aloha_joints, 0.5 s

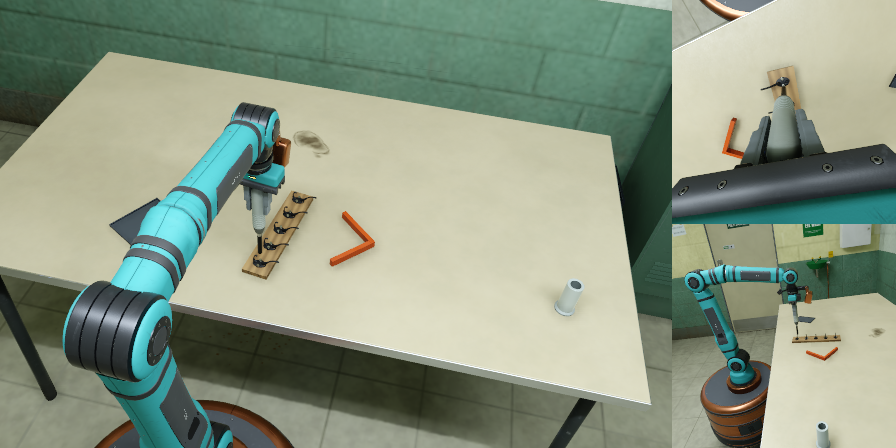R joints -22 -15 114 0 81 5, 468 169 200, 0 1 -100, -29 96 1, 30. Base. Camera -300 -555 1199, 59 39 -71, 60 -80 5
[-0.391, -0.261, 1.990, 0.002, 1.412, 0.093, 0.27, 0.000, 0.000, 0.000]

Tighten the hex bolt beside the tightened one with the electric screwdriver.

[-0.397, -0.250, 2.015, -0.006, 1.387, 0.101, 0.01, 0.000, 0.000, 0.000]
